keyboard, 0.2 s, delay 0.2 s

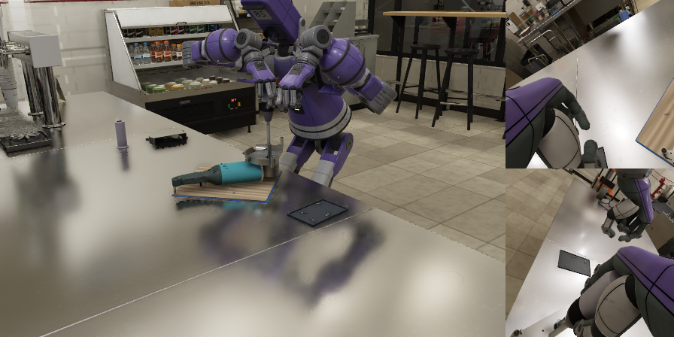R 41 324 1481, 4 100 -4, 34 -6 -94, 29, tips 15 23 124, 24 67 125, 7 67 125, -10 43 55. L 98 312 1304, -1 100 1, 63 0 77, 7, tips 17 -31 107, 18 -63 108, 6 -43 74, -10 -40 66. Base. Camera 572, -1 34 94, 100 2 0

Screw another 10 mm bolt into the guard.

R> f1 w1 x15
